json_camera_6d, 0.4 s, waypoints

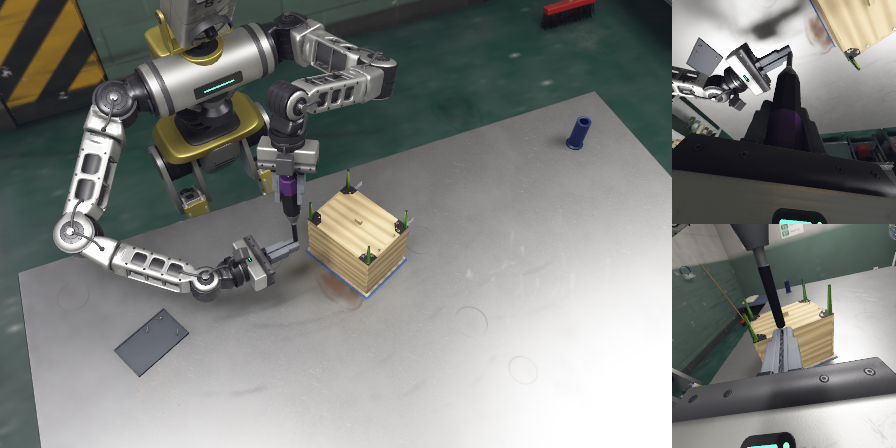R -96 47 1419, 85 -38 37, 53 70 -48, 2. L -92 -55 1269, -2 79 61, 99 9 -8, 34. Base. Camera 2148, -1 -57 -82
{"right": {"position": [-0.096, 0.047, 1.419], "rotation": [0.071, -0.604, -0.794, 0.528, 0.698, -0.484], "gripper": 0.002}, "left": {"position": [-0.092, -0.055, 1.269], "rotation": [0.123, -0.602, 0.789, 0.992, 0.092, -0.085], "gripper": 0.034}, "base": [0.000, 0.000, 0.000]}

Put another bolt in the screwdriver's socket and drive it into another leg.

{"right": {"position": [-0.095, 0.041, 1.412], "rotation": [0.036, -0.585, -0.810, 0.528, 0.700, -0.482], "gripper": 0.005}, "left": {"position": [-0.092, -0.055, 1.269], "rotation": [0.123, -0.605, 0.786, 0.992, 0.093, -0.084], "gripper": 0.024}, "base": [0.000, 0.000, 0.000]}
